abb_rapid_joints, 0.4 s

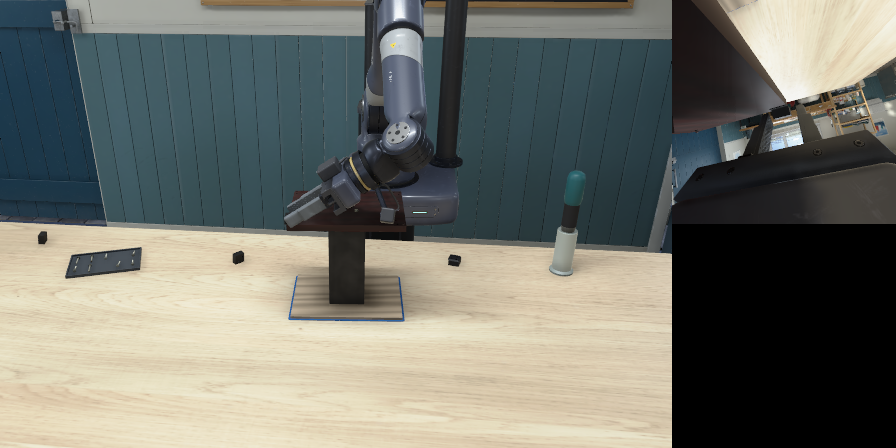R joints -6 43 82 -61 73 -59, 555 -134 209, 7 -83 -55, 100 8 0, 37. Torso joints 466. Base. Camera 1507 50 649, -90 -11 -43, -11 99 -1
MoveAbsJ [-5.9,42.7,82.3,-60.5,72.7,-59.0], vmax, fine, tool0;
g_MoveTo 36.6;
Set_torso [466.3];
Set_base [0.0,0.0,0.0];

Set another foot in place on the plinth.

MoveAbsJ [-6.4,41.5,82.2,-60.0,73.6,-59.9], vmax, fine, tool0;
Set_base [-0.1,-0.1,0.0];
